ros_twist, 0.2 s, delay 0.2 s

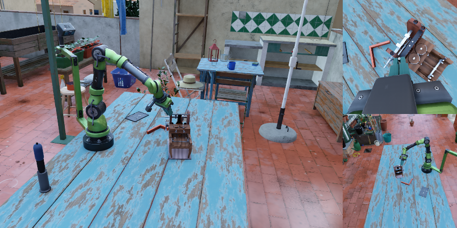R 333 -216 208, 56 18 -81, 24 -97 -5, 6. Camera -461 -1364 811, 53 75 -40, 83 -56 4

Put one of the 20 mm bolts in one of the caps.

twist: {linear: {x: 0.000, y: 0.000, z: 0.000}, angular: {x: 0.00, y: 0.00, z: 0.00}}
gripper: {position: 0.021}
